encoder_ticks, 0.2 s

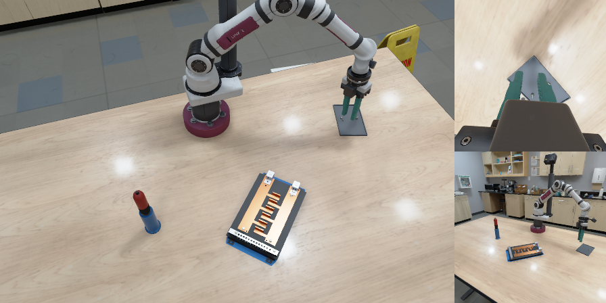R joints -68 43 83 -23 57 122, 206 443 101, 12 3 -99, -90 -42 -12, 23. Camera 839 -153 972, -57 15 -81, 29 96 -2
1276,2543,2998,1792,2700,3437,23

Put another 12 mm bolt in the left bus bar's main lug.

1243,2587,2933,1833,2761,3583,23
